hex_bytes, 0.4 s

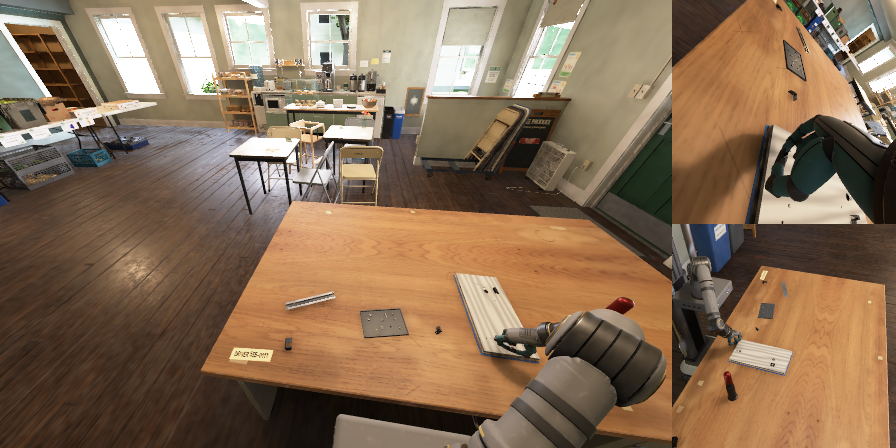R 511 689 309, 12 99 1, -81 10 58, 10, tips 14 23 91, 15 54 92, 6 37 56. Base. Camera 733, 0 59 80, 100 0 0

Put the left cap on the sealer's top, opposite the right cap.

6DA7888397CE862CDEEB2800800800800800800800800800800800800
